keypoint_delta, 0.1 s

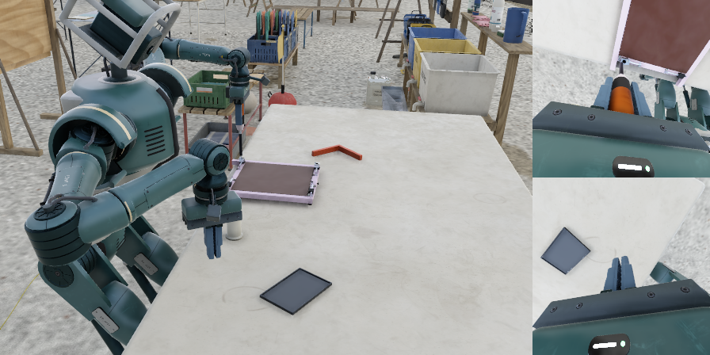R -103 585 937, 1 100 0, -93 1 -37, 3. L -84 557 1724, 0 100 1, -15 1 -99, 30. Base. Camera 738, 0 41 91, 100 -1 0

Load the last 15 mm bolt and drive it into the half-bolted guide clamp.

R500500500504501501496501498 L501500500505500529496500470
